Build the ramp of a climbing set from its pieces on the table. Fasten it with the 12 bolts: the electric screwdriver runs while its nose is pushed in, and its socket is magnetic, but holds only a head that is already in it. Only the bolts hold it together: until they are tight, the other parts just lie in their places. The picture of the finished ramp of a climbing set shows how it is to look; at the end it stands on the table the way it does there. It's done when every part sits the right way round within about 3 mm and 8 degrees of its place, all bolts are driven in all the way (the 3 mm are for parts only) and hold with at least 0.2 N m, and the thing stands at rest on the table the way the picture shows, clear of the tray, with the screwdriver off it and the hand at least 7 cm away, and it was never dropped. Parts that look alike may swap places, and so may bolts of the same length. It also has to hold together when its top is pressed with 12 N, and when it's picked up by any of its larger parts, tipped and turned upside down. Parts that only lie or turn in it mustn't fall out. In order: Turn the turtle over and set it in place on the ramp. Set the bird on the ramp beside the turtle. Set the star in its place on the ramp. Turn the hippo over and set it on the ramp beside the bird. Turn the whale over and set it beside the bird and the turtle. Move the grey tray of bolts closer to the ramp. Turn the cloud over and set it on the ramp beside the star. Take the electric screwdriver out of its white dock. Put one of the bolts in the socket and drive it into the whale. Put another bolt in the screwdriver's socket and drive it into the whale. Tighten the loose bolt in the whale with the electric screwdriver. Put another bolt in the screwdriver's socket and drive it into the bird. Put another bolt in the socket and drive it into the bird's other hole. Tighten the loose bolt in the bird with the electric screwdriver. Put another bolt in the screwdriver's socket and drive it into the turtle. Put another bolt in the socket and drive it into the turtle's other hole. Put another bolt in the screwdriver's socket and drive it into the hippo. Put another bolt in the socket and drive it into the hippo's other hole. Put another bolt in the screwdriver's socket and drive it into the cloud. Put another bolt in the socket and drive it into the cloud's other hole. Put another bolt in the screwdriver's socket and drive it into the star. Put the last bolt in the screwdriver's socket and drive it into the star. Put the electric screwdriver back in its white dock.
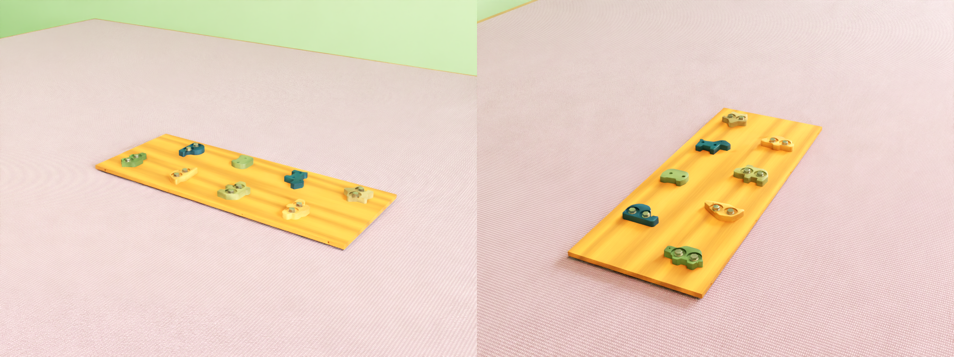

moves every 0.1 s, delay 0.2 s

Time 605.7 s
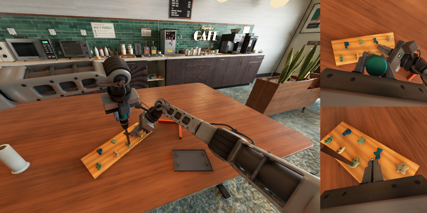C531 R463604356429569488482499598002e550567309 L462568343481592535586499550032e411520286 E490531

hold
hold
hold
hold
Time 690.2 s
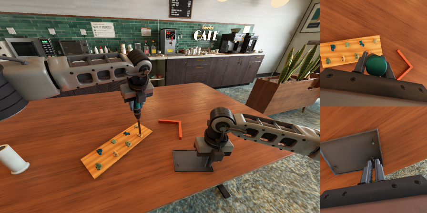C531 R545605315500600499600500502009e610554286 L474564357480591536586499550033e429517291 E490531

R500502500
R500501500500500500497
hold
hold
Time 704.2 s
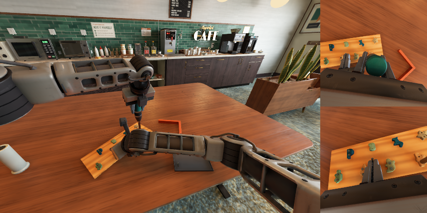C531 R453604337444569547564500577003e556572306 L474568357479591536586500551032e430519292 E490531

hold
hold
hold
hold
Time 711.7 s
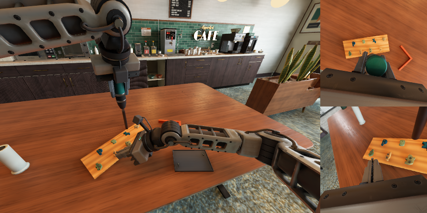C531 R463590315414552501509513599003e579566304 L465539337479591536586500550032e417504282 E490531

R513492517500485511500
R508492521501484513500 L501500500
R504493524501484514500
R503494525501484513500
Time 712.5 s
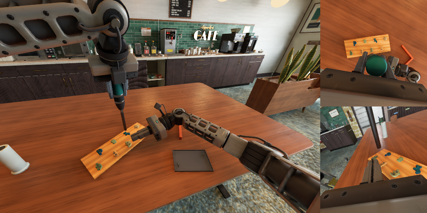C531 R472583332411519459460506591003e573574301 L465540336479591535586500550032e415504281 E490531

R488500502
R489502495500499501500 L500499499
R494502496
hold
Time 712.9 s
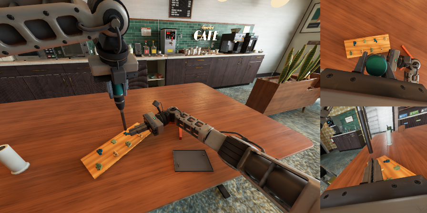C531 R468583336414508450450500586003e558573305 L465540336479591535586500550032e415504281 E490531

hold
hold
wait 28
R499499499
R497497498
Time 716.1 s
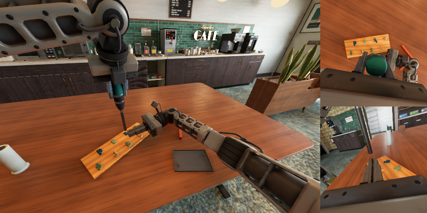C531 R467583335414508450450500586003e557573305 L465540336479591535586500550032e415504281 E490531

R496496497
R496495497
R498494498
R499493500
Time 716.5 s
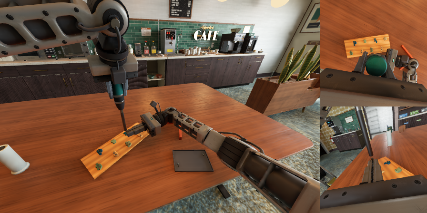C531 R466582334414508450450500586003e557573305 L465540336479591535586500550032e415504281 E490531

R500494500
R500493500
R500493500
R500493500 L500501500500500500500
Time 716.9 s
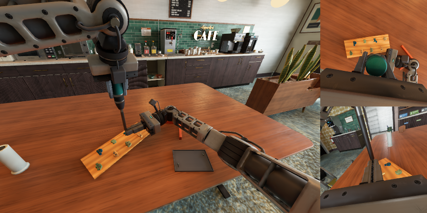C531 R465580334414509450450500586003e558573305 L465539336479591535586500550032e415504281 E490531

R500494500
L500503500
hold
hold
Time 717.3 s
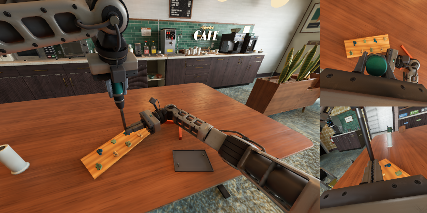C531 R465578334414509450450500586003e558572305 L465539336479591536586500550033e415504281 E490531

hold
R500498500
hold
R500500500500500500500 L501499500
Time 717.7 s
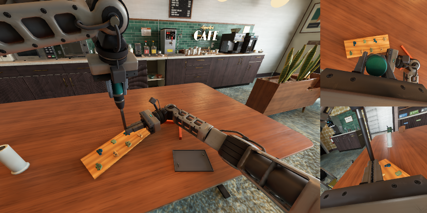C531 R465578334414509450450500586003e558572305 L465539336479591536586500550032e415504281 E490531

hold
L501501499
hold
hold
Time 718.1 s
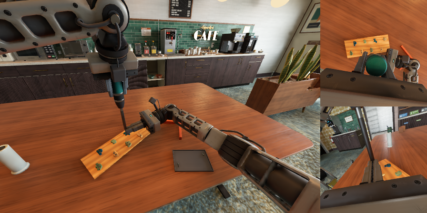C531 R465578334414509450450500586002e558572306 L465538336479591536586500551033e416503281 E490531

L500501500500500500500
hold
hold
hold
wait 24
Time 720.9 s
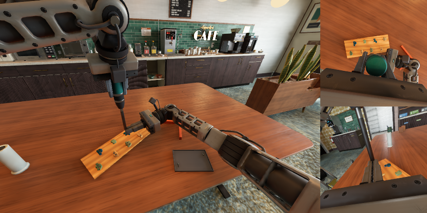C531 R465578334414509450450500586002e558572305 L465538336479591536586500550033e415504281 E490531

hold
R500499500500500500507
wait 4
R500502500
R501505499
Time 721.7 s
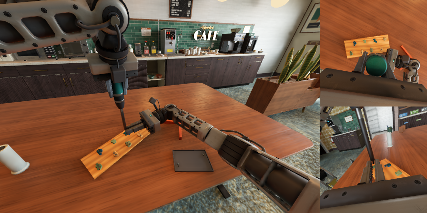C531 R465578334414510450450500586008e558572306 L465539336479591536586500550033e415504281 E490531

R503507501
R505508503
R509507505500500498500
R513505507501500496500 L500499500
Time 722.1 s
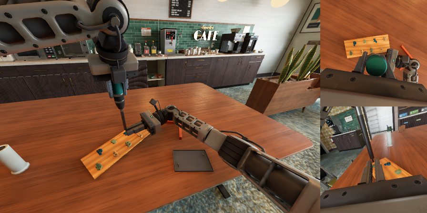C531 R466580335414509450450500587008e558572305 L465539336479591536586500550033e415504281 E490531

R520503508502501488500 L501503504
R527503505504502478509 L503509511
R535507496506503469500 L506518522
R540514486507505464500 L508526532
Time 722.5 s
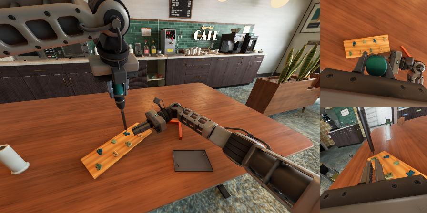C531 R473582337416522451451505587013e562570306 L465540338479591536586500550033e416504281 E490531

R543518479509507463500 L510529535
R545518476510509462500 L511530535501500499500
R545516475511510463500 L509527527
R545515475512511464500 L506523518
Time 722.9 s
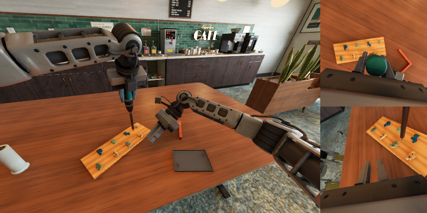C531 R491588331437569464466517592017e580558306 L469552351479591535586500551033e423510287 E490531

R544515477513512464500 L503517509
R544514479515513466500 L502514503
R535513483512510474500 L500508500
R523514488508506484500
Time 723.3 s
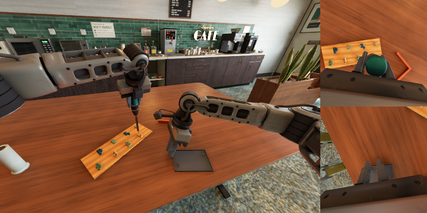C531 R511595320479597489492510599017e591546304 L471562358479591536586499551033e428516291 E490531

R511515494504503492500 L500500500
R504514498
R501509499
R500503500
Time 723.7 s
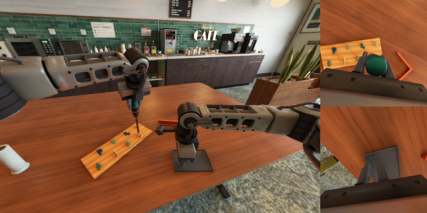C531 R520601316499600500502500600017e592544304 L471563358480591536586499551033e428517291 E490531

hold
hold
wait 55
R498503500500499499500
R496506500500498499500 L501500500500500501500
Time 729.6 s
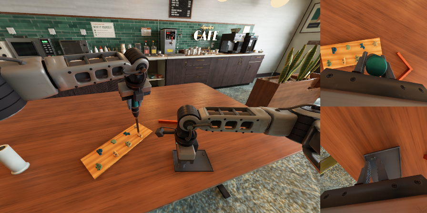C531 R520603316499600500502500600017e591545304 L471563358480591536586499551033e428517291 E490531

R496508500 L501501501
R498509500500499500500 L501502500
R500507500 L500501500
R500503499500500500497
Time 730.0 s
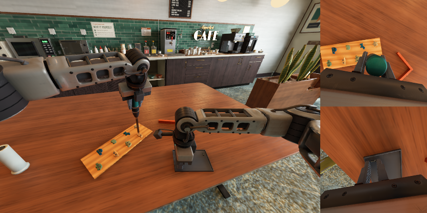C531 R519605316500600500500500600017e590546305 L471564359479591536586500551033e429517291 E490531

R500502499500500500508
R500502500500500500497
hold
hold
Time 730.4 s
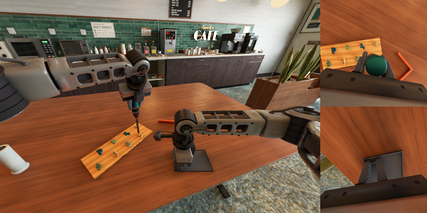C531 R518607316500600500500500600015e590547305 L471564359479591536586500551033e429518291 E490531

R502501500
R504499500
R506499501
R505500501
R504501501
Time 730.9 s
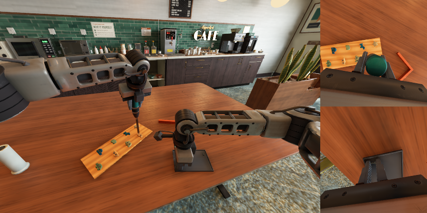C531 R519607316500600500500500600014e590547305 L471564359479591536586500551033e429518291 E490531

R502501500500500500505
R501500500500500500503
hold
hold
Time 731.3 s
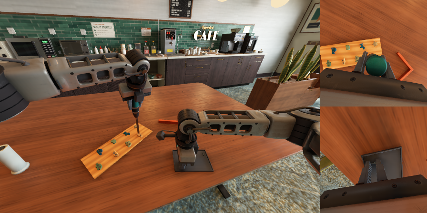C531 R521607316500600500500500600016e592547304 L471564359479591536586500551033e429518291 E490531

hold
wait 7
Re499519497
hold
hold
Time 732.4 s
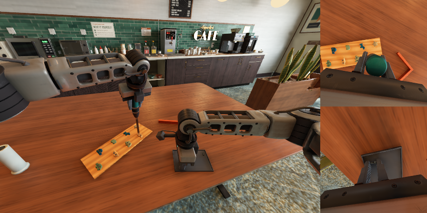C531 R521607316500600500500500600017e592546304 L471564359479591536586500551033e429518291 E490531

R500500500500504500500
R500499499500509500500
R500497500500519500500
R499496500500528500500
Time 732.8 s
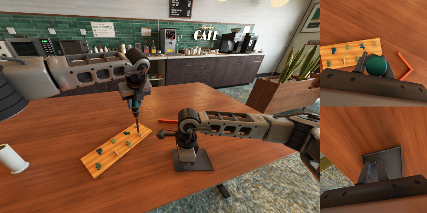C531 R521606316500600500504500600017e592551303 L471563359479591536586500551033e429517291 E490531

R499495500500534500500
R500495500500536500500
R500495499500537500500
R501496498500537500497
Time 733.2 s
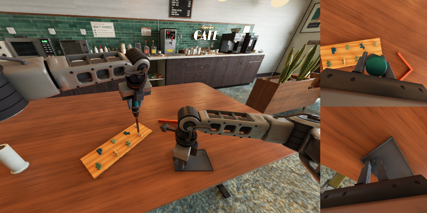C531 R521604316500600500547500589017e592551303 L471564359479591536586500551033e429517291 E490531

R500498497501537500508
R499499496501537500497
R498499495500536500500
R499499495500534500497
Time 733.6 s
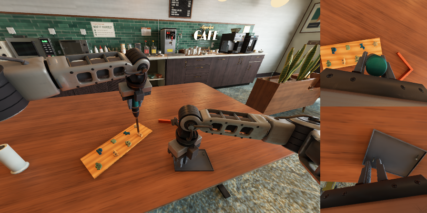C531 R521603315500600500587500549015e592552302 L471564359479591536586500551033e429517291 E490531

R499500496500527500500
R499500497500519500500
R499500498500510500500
hold
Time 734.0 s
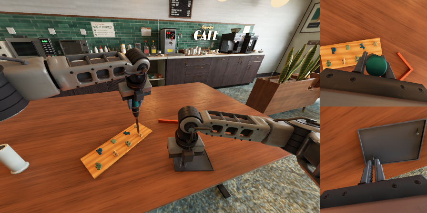C531 R520603313500600500600500506008e591554302 L471564359479591536586500551033e429517291 E490531

hold
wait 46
R500501501
R501504503
R501507504499500500500
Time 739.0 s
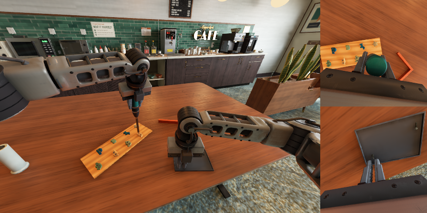C531 R520603313500600500600500500008e591555302 L471564359479591536586500551033e429517291 E490531

R501508503
R500507501
hold
R500502499
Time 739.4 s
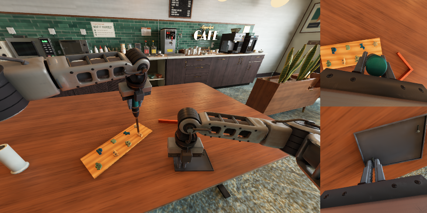C531 R520605315500600500600500500008e591556302 L471564359479591536586500551033e429517291 E490531

hold
R500501499500500500497
hold
hold
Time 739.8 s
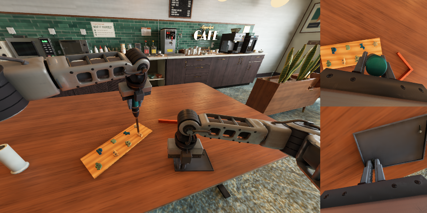C531 R520606315500600500600500500008e591556302 L471564359479591536586500551033e429517291 E490531

hold
hold
R500501500500500500496
hold
hold
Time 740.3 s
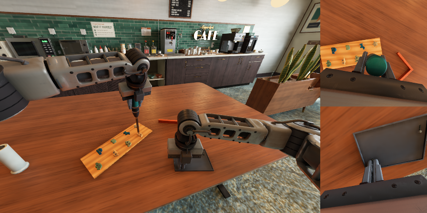C531 R520606315500600500600500500002e591556302 L471564359479591536586500551033e429517291 E490531

R500501500500500500508
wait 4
R500501500500501500508
hold
hold
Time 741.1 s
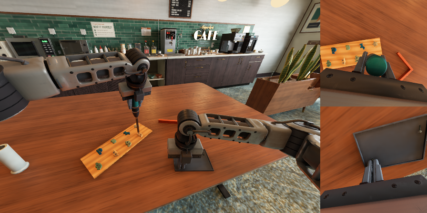C531 R520606315500600500600500500003e591556302 L471564359479591536586500551033e429517291 E490531

Re499511496
hold
hold
hold
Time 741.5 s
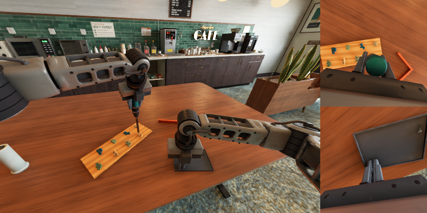C531 R520606315500600500600500499003e591558301 L471564359479591536586500550033e429518291 E490531

hold
R500499500
R500493500
R495486501501497502500
R483483506505491506500
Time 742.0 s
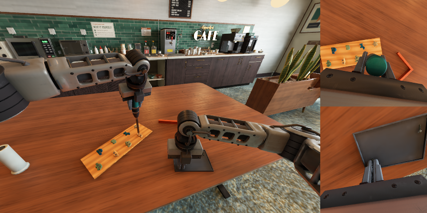C531 R520607315500600500600500499003e591559301 L471564359479591536586500551033e429518291 E490531

R470485512509486509500
R460492515511483510500
R455497517512483510500
R453498518513484510500
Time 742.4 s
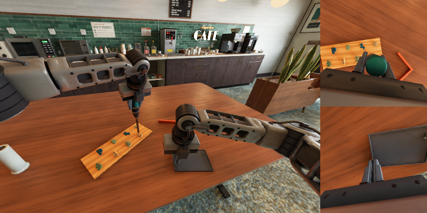C531 R513600317492599507599507512003e588558303 L471564359479591536586500551033e429518291 E490531

R452497519514484510500
R451497519515484509500
R451497518516485508500
R451497518516485507500
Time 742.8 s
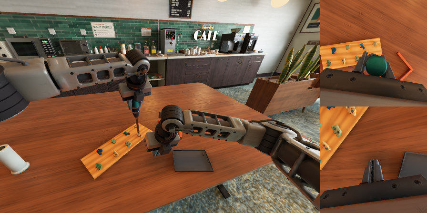C531 R492599325474594521591516539003e578560307 L471564359479591536586500551033e429518291 E490531

R452497518517485507500
R451498517518486506500
R454499516517487506500e473501503
R461499515516489505500
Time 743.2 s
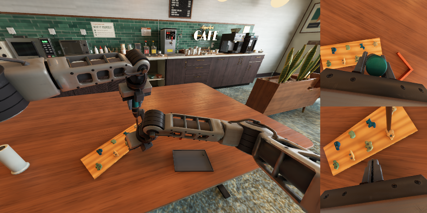C531 R473598332460586533579514560003e565561309 L471564359479591536586500551033e429518291 E490531

R471503512513492504500
R483511507507496502500
R493516503
R499513501
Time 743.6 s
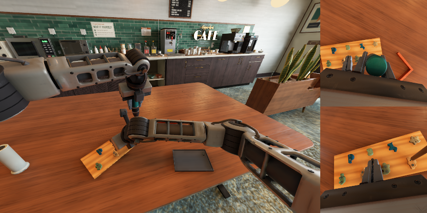C531 R454598340446571545565501576003e555562310 L471564359479591536586500551033e429518291 E490531

R501510500
R502509499
R502508499
R503510499
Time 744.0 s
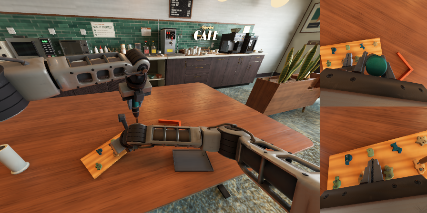C531 R452603340445570545564500577003e554565309 L471564359479591536586500551033e429518291 E490531

R504512499
R504512499498500498500
hold
hold
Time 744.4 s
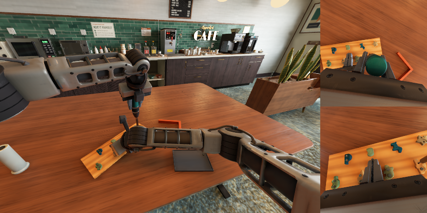C531 R452604340444568547564500577003e555566309 L471564359479591536586500551033e429518291 E490531

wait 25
L500500500
L499500499501500499500
hold
hold
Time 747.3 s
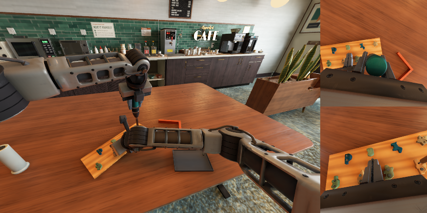C531 R452604340443568546563500577003e555566309 L471564359479591536586500551033e429518291 E490531

L500500500
L500501500
L500502500
L500503500
L500503500
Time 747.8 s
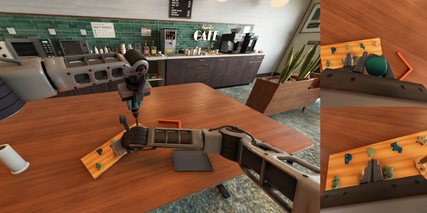C531 R452604340443568546563500577003e555566309 L471564358480591537586499550033e427518291 E490531

hold
hold
L500500501
hold
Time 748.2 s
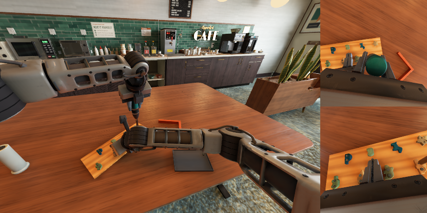C531 R452604340443568546563500577003e555566309 L471565358480591537586499551033e427518291 E490531

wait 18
L500502500
L500504500
L500505501
L500505501
L500506501
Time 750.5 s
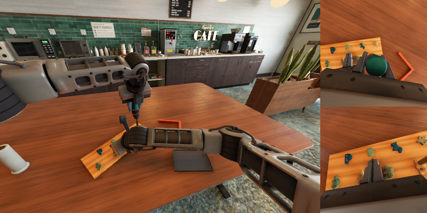C531 R452604340443568546563500577003e555566309 L471566358480591537586499551033e427519291 E490531

L500507501
L500507501
hold
L500507501
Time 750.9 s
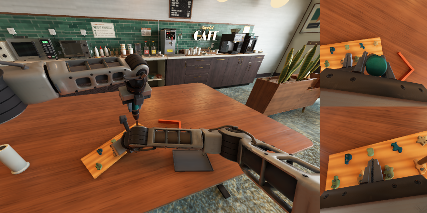C531 R452604341443568546563500577003e555566309 L471567358479590537586499551033e427519292 E490531

hold
L500507501
hold
L499507501
